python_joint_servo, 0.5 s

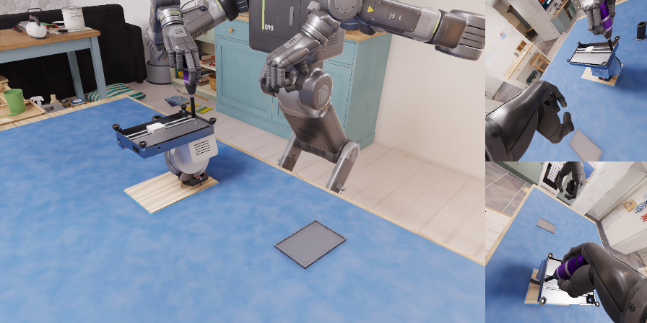R joints 60 22 -44 106 72 -88 -4, 427 -5 301, -2 4 -100, 33 94 3, 28, tips 14 27 124, 24 71 125, 7 71 124, -10 43 56, -22 41 51. L joints 68 80 -54 121 90 -67 6, 400 297 322, 0 0 -100, -82 57 0, 3, tips 18 -33 106, 18 -60 108, 7 -43 74, -10 -40 66, -22 -39 59. Torso joints 342. Base. Camera 1058 834 621, -62 -62 -49, -71 70 0
right.servo_j([1.049, 0.385, -0.774, 1.854, 1.250, -1.538, -0.064])
right.gripper.move(0.028)
right.move_thumb(0.014, 0.027, 0.124)
right.move_index(0.024, 0.071, 0.125)
right.move_middle(0.007, 0.071, 0.124)
right.move_ring(-0.010, 0.043, 0.056)
right.move_little(-0.022, 0.041, 0.051)
left.servo_j([1.191, 1.390, -0.943, 2.110, 1.574, -1.169, 0.100])
left.gripper.move(0.003)
left.move_thumb(0.018, -0.033, 0.106)
left.move_index(0.018, -0.060, 0.108)
left.move_middle(0.007, -0.043, 0.074)
left.move_ring(-0.010, -0.040, 0.066)
left.move_little(-0.022, -0.039, 0.059)
torso.move(0.342)
base.move(0.000, 0.000, 0.000)

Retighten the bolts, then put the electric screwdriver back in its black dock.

right.servo_j([1.099, 0.369, -0.762, 1.845, 1.279, -1.579, -0.036])
right.gripper.move(0.013)
right.move_thumb(0.021, 0.060, 0.111)
right.move_index(0.021, 0.056, 0.121)
right.move_middle(0.005, 0.052, 0.116)
right.move_ring(-0.010, 0.043, 0.057)
right.move_little(-0.021, 0.041, 0.052)
left.servo_j([1.191, 1.391, -0.943, 2.111, 1.574, -1.169, 0.100])
left.move_thumb(0.017, -0.033, 0.107)
left.move_middle(0.006, -0.043, 0.074)
left.move_ring(-0.010, -0.040, 0.065)
left.move_little(-0.021, -0.040, 0.060)
